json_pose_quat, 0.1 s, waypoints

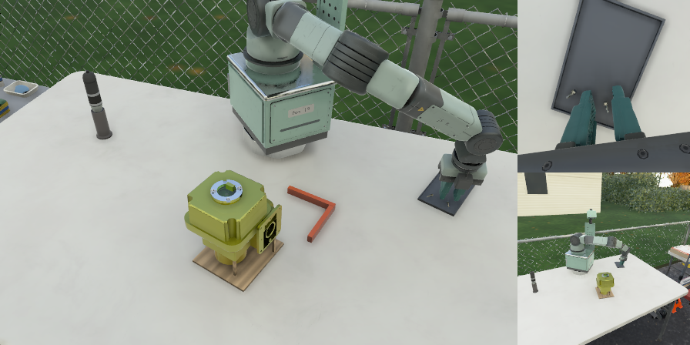R -273 434 31, -11 -17 -98, -82 57 0, 23. Camera 514 995 810, -32 -69 -65, -91 42 0
{"arm": {"position": [-0.273, 0.434, 0.031], "rotation": [0.091, 0.460, -0.882, 0.049], "gripper": 0.023}}

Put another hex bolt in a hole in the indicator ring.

{"arm": {"position": [-0.273, 0.434, 0.029], "rotation": [0.083, 0.461, -0.883, 0.045], "gripper": 0.014}}
